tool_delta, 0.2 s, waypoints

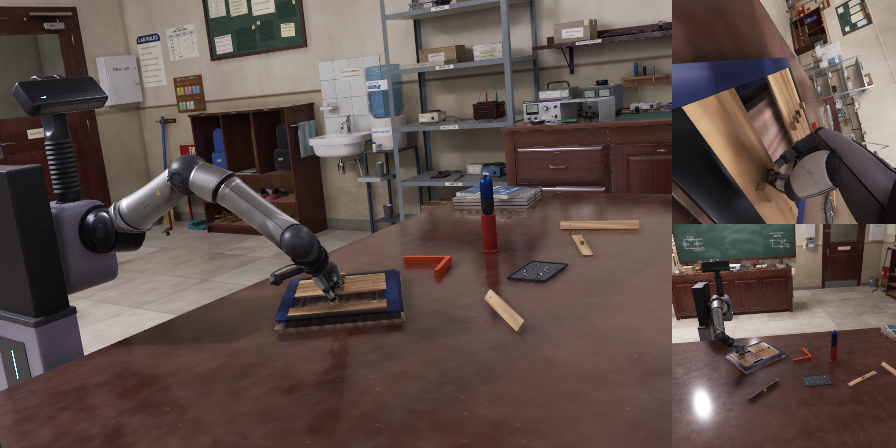R -54 487 1521, 35 94 2, 10 -6 99, 0, tips 13 31 104, 14 48 105, 5 38 53, -8 36 47. Base. Camera 526, -2 20 98, 99 11 0

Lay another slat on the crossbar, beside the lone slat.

R499501499500500500505t500496501i499504501m500500503r500498504
